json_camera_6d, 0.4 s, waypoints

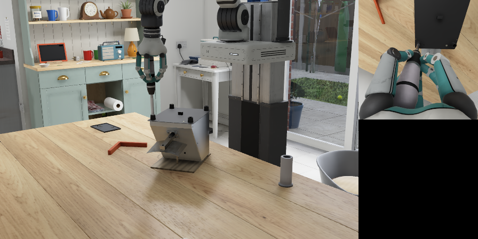R -96 -145 1521, -1 94 34, 28 33 -90, 18, tips 0 -31 149, 16 -3 146, 4 8 141, -6 9 142, -18 3 145. Base. Camera 571, -2 -97 -24
{"arm": {"position": [-0.096, -0.145, 1.521], "rotation": [0.961, -0.082, 0.263, 0.275, 0.325, -0.905], "gripper": 0.018, "thumb": [0.000, -0.031, 0.149], "index": [0.016, -0.003, 0.146], "middle": [0.004, 0.008, 0.141], "ring": [-0.006, 0.009, 0.142], "little": [-0.018, 0.003, 0.145]}, "base": [0.000, 0.000, 0.000]}

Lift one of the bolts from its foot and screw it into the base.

{"arm": {"position": [-0.092, -0.146, 1.523], "rotation": [0.847, -0.144, 0.512, 0.530, 0.295, -0.795], "gripper": 0.003, "thumb": [-0.001, 0.003, 0.131], "index": [0.003, -0.004, 0.140], "middle": [-0.009, 0.001, 0.131], "ring": [0.004, -0.005, 0.129], "little": [0.008, -0.017, 0.132]}, "base": [0.000, 0.000, 0.000]}
